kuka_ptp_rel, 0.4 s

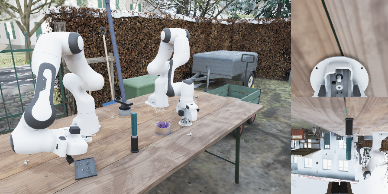R joints -52 28 3 117 49 98 -153, 467 -571 941, 17 96 -24, -98 18 0, 2. L joints 16 22 6 148 -11 11 -77, 452 185 788, 0 0 -100, 94 -33 0, 33. Camera 1232 -954 1387, -69 66 -30, 69 72 0

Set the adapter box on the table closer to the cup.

R: GRIP(0.0)
L: PTP_REL {A1 0.11, A2 0.44, A3 -0.18, A4 -0.17, A5 -0.14, A6 -0.27, A7 0.09}
L: GRIP(0.0)
